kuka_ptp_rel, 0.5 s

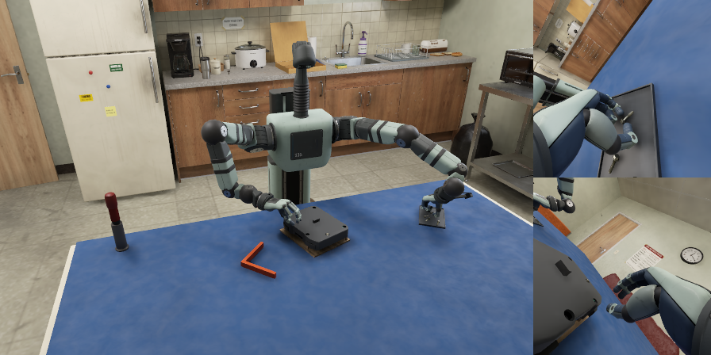R joints 129 39 -11 127 -69 14 -95, 479 -171 864, 53 45 -72, 55 47 69, 18, tips 13 24 105, 20 55 105, 5 54 106, -8 34 56. L joints 104 22 -27 49 -71 -86 -141, 446 421 760, -1 0 -100, 100 6 -1, 9, tips 15 -24 90, 15 -54 91, 6 -37 62, -8 -34 55. Torso joints 601. Base. Camera 1586 -550 1615, -87 22 -44, 26 97 -3

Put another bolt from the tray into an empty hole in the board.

R: PTP_REL {A1 0.02, A2 0.03, A3 -0.03, A4 0.03, A5 -0.02, A6 -0.03, A7 -0.05}
R: GRIP(18.2)
L: PTP_REL {A1 0.27, A2 -0.10, A3 -0.02, A4 0.21, A5 -0.12, A6 -0.08, A7 0.16}
L: GRIP(0.0)
L: SET_thumb({thumb_x 0.0, thumb_y -4.0, thumb_z -1.9})
L: SET_index({index_x 1.1, index_y 3.4, index_z -2.7})
L: SET_middle({middle_x 0.1, middle_y 0.1, middle_z -3.9})
L: SET_ring({ring_x 0.0, ring_y 0.0, ring_z -3.4})
